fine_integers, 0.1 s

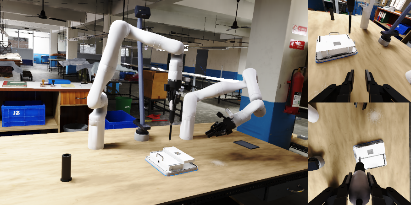R 338 5 304, -1 2 -100, 99 -17 -1, 34. L 385 252 144, -41 -72 -56, -91 38 18, 26. Camera 1456 -725 551, -86 47 -18, 47 88 8
33782,473,30352,-23891,-20097,-89,3416,38515,25223,14353,13061,-17745,4709,2565

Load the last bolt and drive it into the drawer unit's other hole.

34013,-2775,28473,-24004,-20036,-5,0,39274,26031,15500,15052,-18735,3479,2815
